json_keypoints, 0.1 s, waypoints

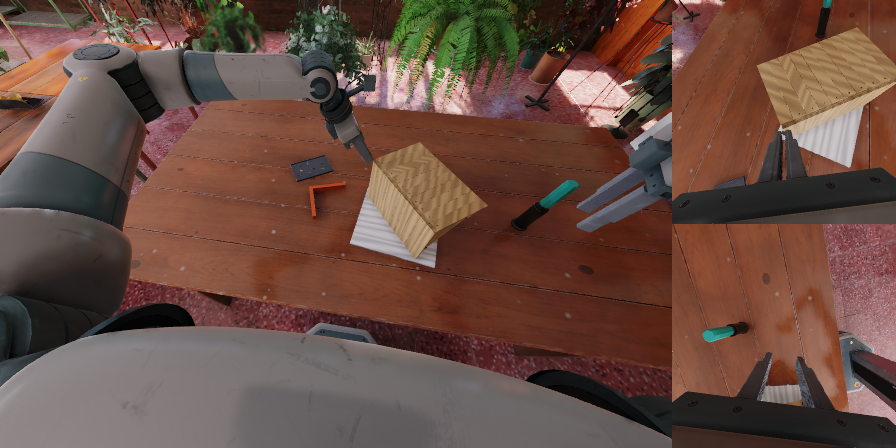R 452 -458 258, 0 0 -100, -93 36 0, 44. L 636 -3 190, 19 -46 -87, -93 -35 -1, 6. Base. Camera 123 9 635, 52 8 -85, 15 -99 0
{"right": {"points": [452.5, -458.4, 378.3, 482.1, -470.0, 258.2, 422.7, -446.9, 258.3]}, "left": {"points": [613.7, 51.8, 294.6, 624.1, -8.0, 190.3, 648.4, 1.2, 190.7]}, "base": [0.0, 0.0, 0.000]}

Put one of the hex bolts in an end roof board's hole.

{"right": {"points": [452.7, -458.7, 378.1, 482.5, -470.0, 258.1, 422.9, -447.4, 258.1]}, "left": {"points": [571.1, 17.8, 296.3, 605.0, -48.7, 201.8, 621.4, -37.3, 201.8]}, "base": [0.1, -0.3, 0.000]}
